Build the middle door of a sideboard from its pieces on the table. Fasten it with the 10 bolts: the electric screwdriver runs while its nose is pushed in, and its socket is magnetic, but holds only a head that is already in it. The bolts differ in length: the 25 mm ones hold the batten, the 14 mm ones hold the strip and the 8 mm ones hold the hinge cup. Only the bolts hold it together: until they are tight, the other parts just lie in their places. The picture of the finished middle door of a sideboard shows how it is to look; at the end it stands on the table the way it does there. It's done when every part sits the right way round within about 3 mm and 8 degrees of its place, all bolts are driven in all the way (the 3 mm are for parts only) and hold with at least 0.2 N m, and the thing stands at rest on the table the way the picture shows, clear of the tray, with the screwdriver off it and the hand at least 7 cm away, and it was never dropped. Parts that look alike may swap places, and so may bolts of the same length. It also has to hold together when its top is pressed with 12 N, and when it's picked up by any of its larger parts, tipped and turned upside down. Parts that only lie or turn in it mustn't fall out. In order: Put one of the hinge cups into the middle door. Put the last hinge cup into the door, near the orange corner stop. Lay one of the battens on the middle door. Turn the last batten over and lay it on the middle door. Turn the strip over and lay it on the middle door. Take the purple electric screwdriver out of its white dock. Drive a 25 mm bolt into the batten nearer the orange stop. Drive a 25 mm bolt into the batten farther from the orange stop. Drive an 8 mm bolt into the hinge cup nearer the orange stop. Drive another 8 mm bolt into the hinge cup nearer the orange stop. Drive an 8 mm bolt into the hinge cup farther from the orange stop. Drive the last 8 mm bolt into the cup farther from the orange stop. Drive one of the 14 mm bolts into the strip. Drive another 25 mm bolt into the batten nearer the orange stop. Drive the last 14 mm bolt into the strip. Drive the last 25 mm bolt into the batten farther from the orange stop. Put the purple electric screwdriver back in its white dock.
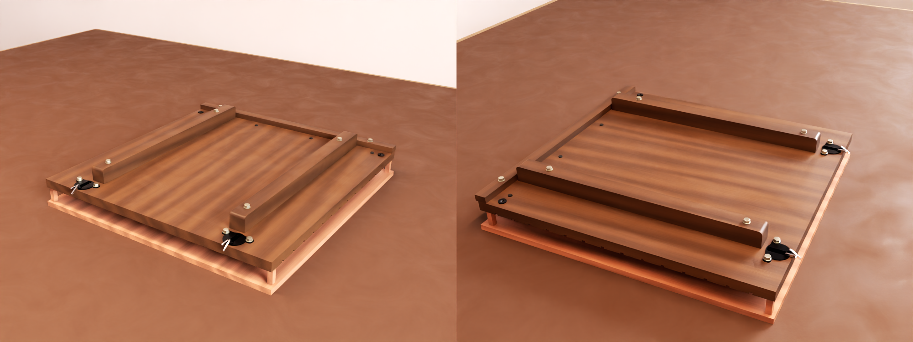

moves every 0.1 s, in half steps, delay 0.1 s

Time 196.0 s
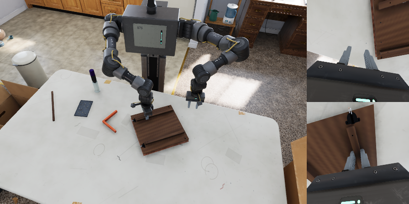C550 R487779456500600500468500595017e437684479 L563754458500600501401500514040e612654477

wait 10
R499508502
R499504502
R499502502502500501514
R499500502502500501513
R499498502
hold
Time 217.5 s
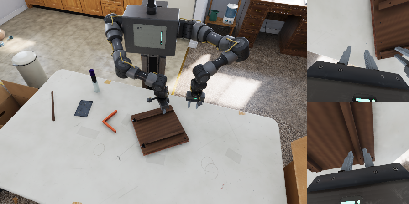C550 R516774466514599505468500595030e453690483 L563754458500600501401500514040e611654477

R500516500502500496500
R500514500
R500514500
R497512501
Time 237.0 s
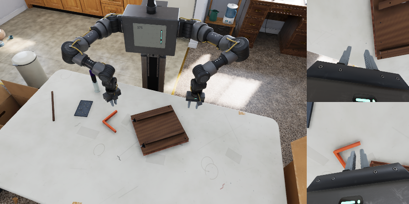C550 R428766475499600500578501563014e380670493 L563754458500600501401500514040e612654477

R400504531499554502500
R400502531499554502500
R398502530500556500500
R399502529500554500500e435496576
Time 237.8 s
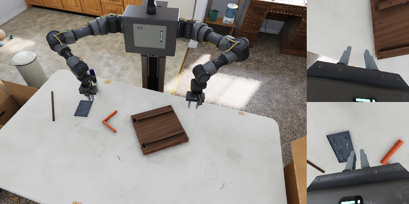C550 R386767486498600500599502488014e350671522 L563754458500600501401500514040e612654477

R403502528498552499500
R401502529499554502500
R399504529499556502500
R399504529499556502500
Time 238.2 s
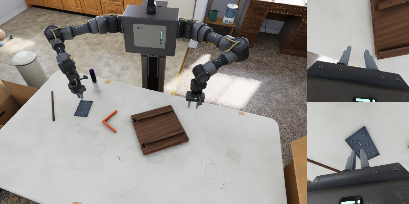C550 R365768492498600499587502452014e342672539 L563754458500600501401500514040e612654477

R399504529497556501500
R402502528497554501500
R406502527498550499500
R413504526498548499500
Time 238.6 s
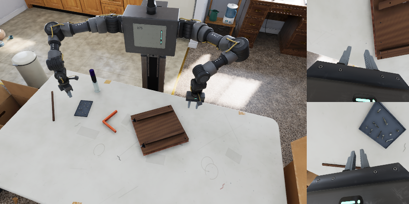C550 R344769498498600499561501421014e338673551 L563754458500600501401500514040e612654477

R422506521497542501500
R437506517499534502500
R459504512499522502500
R478502505499512502500
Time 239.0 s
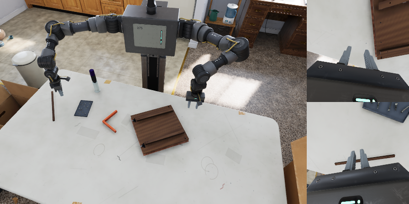C550 R329770502498600499537500407014e337673557 L563754458500600501401500514040e612654477

R491502500
hold
R500500500500500500500
hold
hold
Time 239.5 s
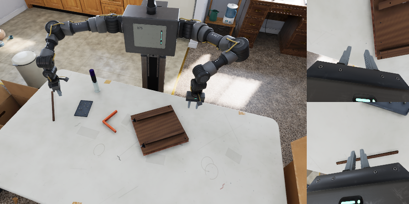C550 R327770503497600499534500406014e337674557 L563754458500600501401500514040e612654477

hold
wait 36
R502500501500500500513
R498502499500494500500e501494494
R494504495500482500500
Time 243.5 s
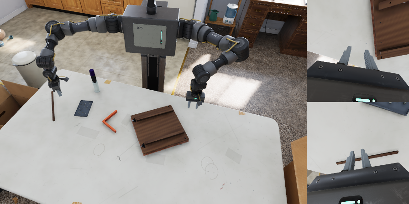C550 R327770503497600499534500406026e337674557 L563754458500600501401500514040e612654477

R485510489502462501500
R479516484503444499500
R473520477503424499500
R468522474503408499500e510504454
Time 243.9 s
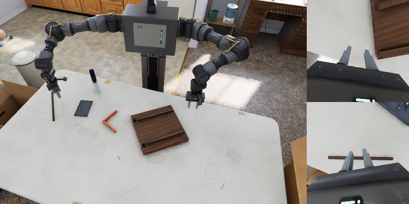C550 R324773500498600499561500421027e337674554 L563754458500600501401500514040e611654477

R463524474503402499500
R464520473503404499500
R466522473502408501500
R468528474500410500500
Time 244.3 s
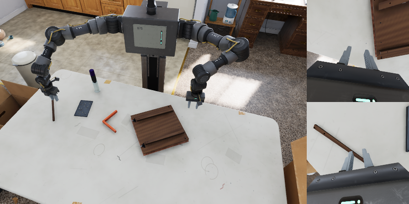C550 R317778494500600500598500478027e340675543 L563754458500600501401500514040e612654477

R470528480500422500500
R477526483500438500500
R484522491500462500500e516530474
R493516497500482500500
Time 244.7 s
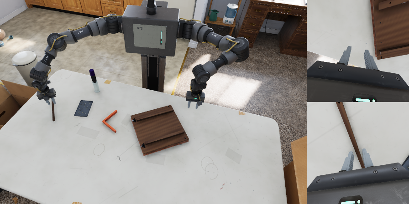C550 R311783490500600500596500529027e345680533 L563754458500600501401500514040e612654477

hold
R500502500
R500500500500500500500
hold
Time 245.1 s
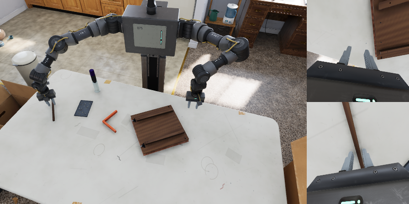C550 R311785490500600500594500533027e346683531 L563754458500600501401500514040e612654477

hold
hold
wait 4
R502502501
R502504501
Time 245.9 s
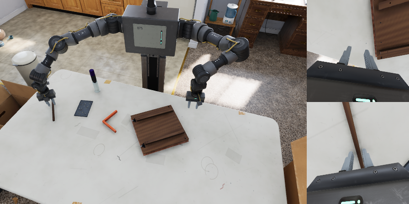C550 R311785490500600500594500533027e346683531 L563754458500600501401500514040e612654477

R502506501
R500508500
R500510500
R500510500
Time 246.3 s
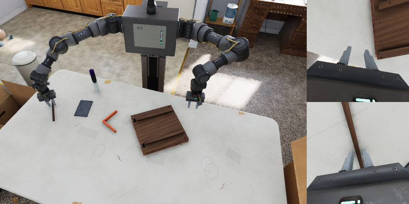C550 R311787490501600500594499533027e346684531 L563754458500600501401500514040e612654477

R500508500
R500508500
R502506501
R502506501
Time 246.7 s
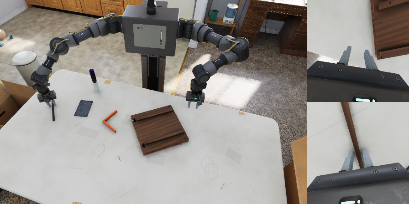C550 R311789490501600500594499533027e347686530 L563754458500600501401500514040e612654477

R499504502
R499506502
R500500500
hold
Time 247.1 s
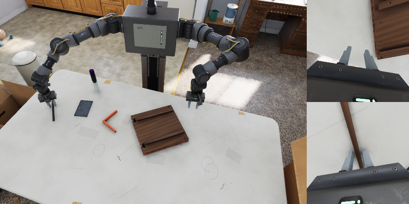C550 R311789490500600500594500533027e347686530 L563754458500600501401500514040e612654477

hold
hold
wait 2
R499498502
hold
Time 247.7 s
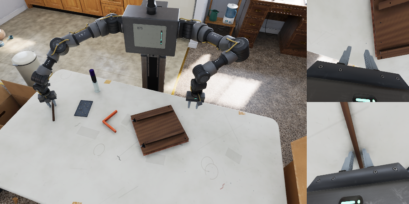C550 R311789490500600500594500533027e347686530 L563754458500600501401500514040e612654477

R500496500500500500473
hold
hold
hold
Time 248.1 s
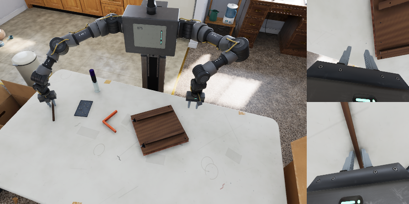C550 R311788490500600500594500533016e347686530 L563754458500600501401500514040e612654477

hold
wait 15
R500496500 L496498500501500503497
R500484500 L486494498500500509500
R500466500 L468488494502500519507
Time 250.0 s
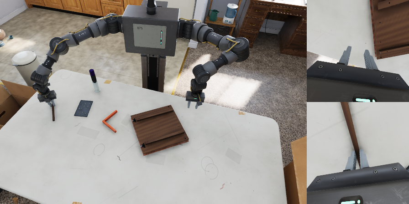C550 R311788490500600500594500533012e347685530 L562753458499600501401499514040e612654477

R502442501 L446480493505500533500
R509428500501496498500 L424470489508500545500
R526424496498490495500 L409462487508500554500
R545434492497482488500 L404460485508500559500
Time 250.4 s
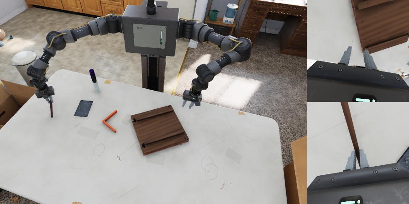C550 R312776490501600500594499535012e344678534 L549749456474596505405474514037e616656480

R569450490497472483500 L402458484507500561500e524534515
R588464485495462478500e492472518 L400454483508500563500
R602470483491456476500 L396450483509500566500e509552504
R606470485490456473500 L396446483509498566500
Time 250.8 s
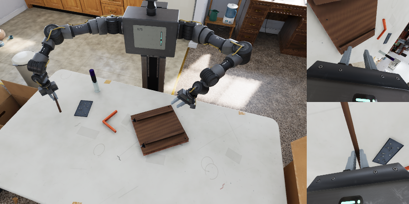C550 R327766488513599498583490555012e341671540 L529740452436576510424435511037e620664482

R605470482487458474500 L400446483509498566500
R600476484485460475500 L406452484509500561500
R602474483481458474500 L406448484509500561500
R607472483481458474500 L411448483508498559500
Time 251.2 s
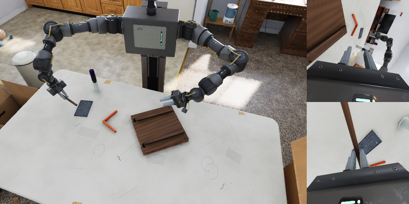C550 R349760484531595495560484578012e340667543 L508729449410541514460409506037e618676481

R611472483479458475500 L419452485507498556500
R611472483476460476500 L436462486507498547500
R610472486474460475500 L458476492505498533500e467548496
R608470486472460474500 L477486496502498519500
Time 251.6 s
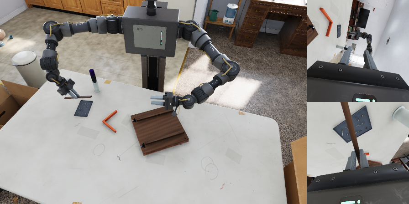C550 R371754481549587493532490594012e340668545 L493720446401506515494400500037e611693478

R609470484470462475500 L491494500
R609472484467464476500
R608468481467466476500 L500498500
R608468481465466475500
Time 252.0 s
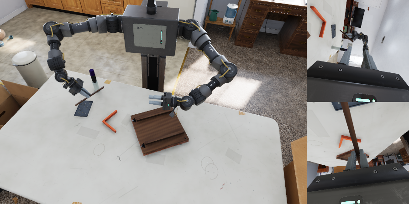C550 R393748478564576490505509600012e340668544 L491719445401501514499400500037e608696478

R607470483464468477500
R607470483462470478500
R608470481460472477500
R607470483458474476500
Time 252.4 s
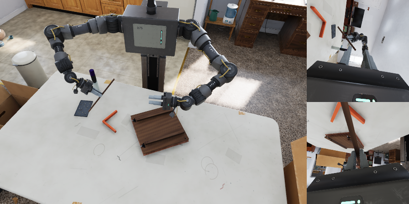C550 R416741475578562489486535593012e341672540 L491719445401501514499400500037e608696478

R604470484458476476500
R602470483457478478500e517522464
R598470483459480479500
R595468484459482479500
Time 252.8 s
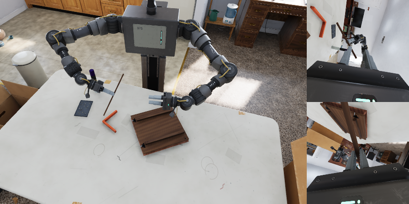C550 R437735471588545487478563574012e344677533 L491719446401501514499400500037e608696478

R600468484456484480500
R604470484453486478500
R605468482451488478500
R605470482453490478500e546542447
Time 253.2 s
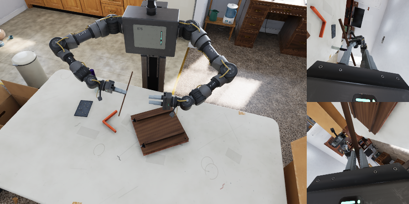C550 R458729468595528487482586548012e350683524 L491719445401501514499400500037e608696478

R604468484453492478500
R599468486455496479500
R590470486456498482500
R572474487463498485500
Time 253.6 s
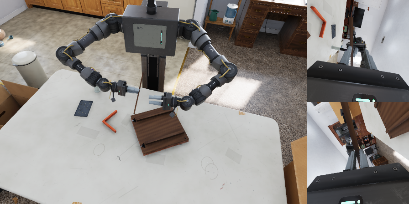C550 R478722465599509486493598516012e360692513 L491719445401501514499400500037e608696478

R548484491476500489500
R528492497488500492500e521512483
R513496500
R503498499496500498500
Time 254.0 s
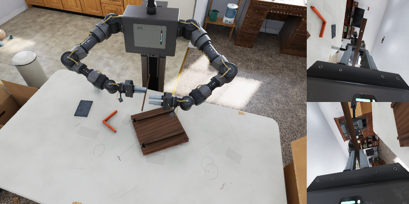C550 R488719464599500486500600501012e367698508 L491719445401501514499400500037e608696478

hold
hold
hold
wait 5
L496498500500502500500
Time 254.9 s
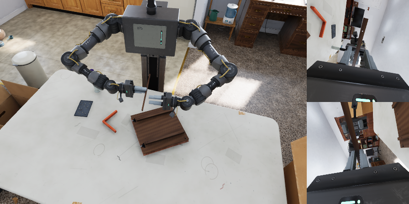C550 R488719464599500486500600500012e368698507 L491719445401501514499400500037e608696478

L490498502
L483498503500502500500
L479498503500502500500
L477498503
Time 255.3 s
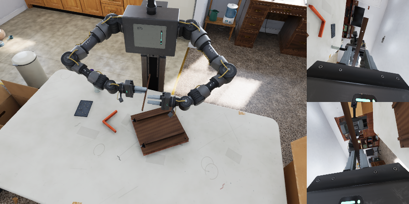C550 R488719464599500486500600500012e368698507 L488719446401501515499400500037e607696477

L479500503500500500463
L483500503
hold
L497500501
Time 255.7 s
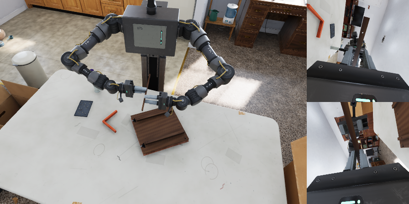C550 R488719464599500486500600500012e368698507 L484719446401501516499400500024e604697475

hold
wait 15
R502500501502500501523
hold
hold
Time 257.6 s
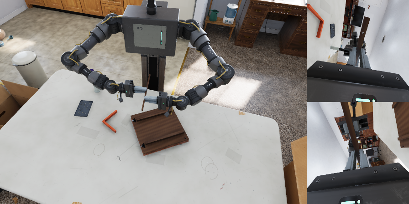C550 R488719464599500486500600500012e368698507 L484719446401501516499400500012e603697475

R500500500
hold
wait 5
R497500501
R491500500
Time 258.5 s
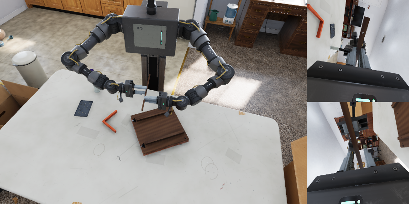C550 R488719464599500486500600501035e368698507 L484719446401501516499400500012e603697475

R480500504
R466500507
R450502508499500502500 L504504500500500496500
R437508508500500509500 L512514497501500489500
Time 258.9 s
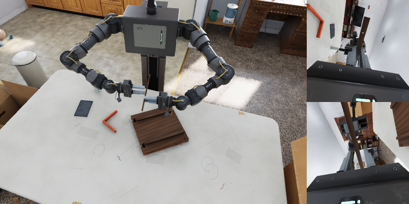C550 R484719464599500486500600501035e365697510 L484719446401501516499400500012e603697475

R430516514502500519500 L528528491502500477500
R424526516504500530500 L549546485505498460500
R419536518507498543500e459426532 L564558481508496449500
R409546520508498554500 L573566476507494442500
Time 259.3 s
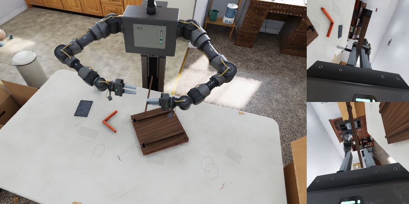C550 R469722467598513485488599502035e356690517 L490725445403516515483401498012e606691475

R404550522510500560500 L577570476507494437500
R398552521508500563500e480418519 L582574474508492435500
R396552521510500564500 L588574472507488433500
R395554522509498566500 L589576473505486432500
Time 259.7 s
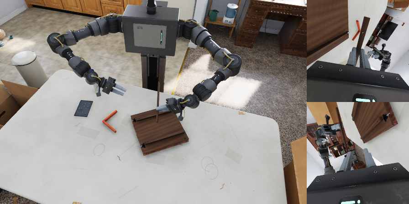C550 R450732471585551487450586508035e349673523 L506739440417555513444418491012e608676473

R394554524511498567500 L591576474503486431500
R393550523510500564500e515442482 L592574472501484430500e446454473
R393546522510500564500 L592572472499482431500
R395542522509500561500 L592570472496482432500
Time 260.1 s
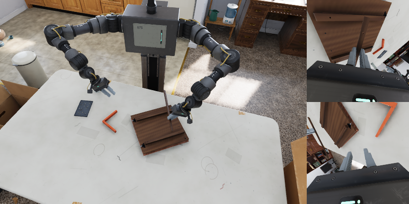C550 R428743476554584492417555512035e350661523 L526755434451587508414453481012e600666469

R402538521508500559500 L583564472494484440500
R410536518508498554500 L568554476496486452500
R425528514508498545500 L549542485496490465500
R448518509505500533500e521502474 L526530492497494479500
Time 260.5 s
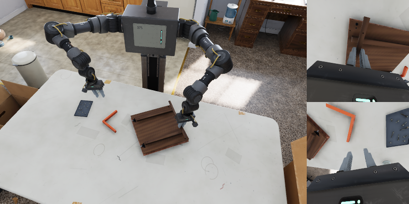C550 R407752480516599498402516514035e354655517 L543768429491600502405492470012e587665464

R472508505502500519500 L510518498
R488504503502500510500
hold
L499500502500500500500
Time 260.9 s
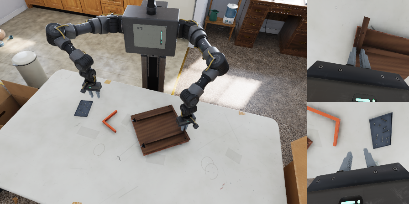C550 R399754481500600500401500515035e357655514 L547772427500600500405500468012e583667463

hold
hold
hold
hold
L500500500
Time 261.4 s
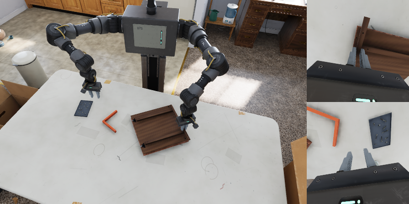C550 R399754481500600500401500515035e358655514 L547772428500600500405500468012e583667463

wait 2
L499500502
L500502509
L501502516
L502504525500498500500
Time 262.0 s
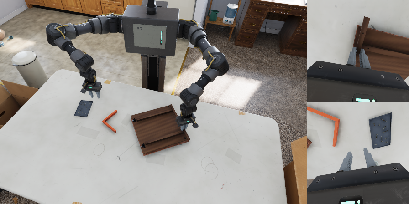C550 R399754481500600500401500515035e358655513 L547772429500600500405500468012e584667463

L503508528
L504514526
L502520519
L499522511
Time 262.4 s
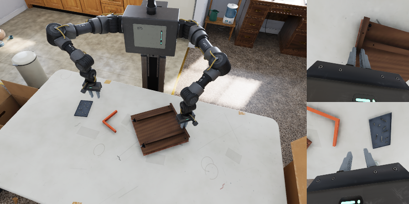C550 R399754481500600500401500515035e358655513 L547774434500600500406500467012e587668464

L499522502
L500518500
L501514503
L500510500
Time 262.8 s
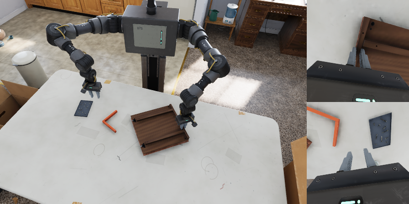C550 R399754481500600500401500515035e358655513 L547779435500600500406500467012e586671463

L501508498
L501508498
L501512498
hold
hold
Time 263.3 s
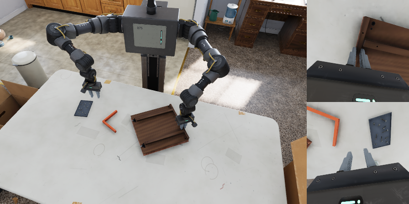C550 R399754482500600500401500515035e358655513 L547779435500600500406500467012e586672463

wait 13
L501510498
L501508498
L501504498
L501502498
L501500498
hold
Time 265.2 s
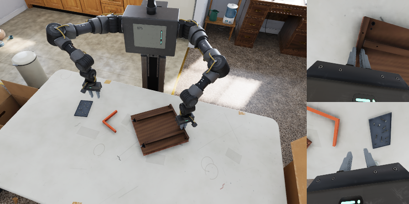C550 R399754482500600500401500515035e358655514 L547779435500600500406500467012e586672463

L502498501
L502500501
hold
L501504498
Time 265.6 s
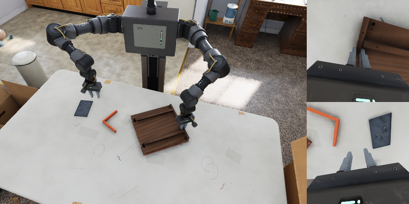C550 R399754481500600500401500515035e358655514 L548779434500600500406500467012e586672464

L500506500
L500506500
L500506500
L500508500
